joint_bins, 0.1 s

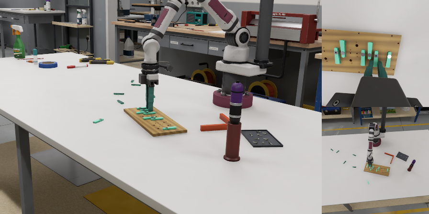R joints 14 43 105 -9 37 -4, 388 -98 786, 0 0 -100, -33 -94 0, 13. Camera 1346 1030 1213, -64 -71 -27, -75 66 2

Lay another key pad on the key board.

128 129 128 128 128 128 29
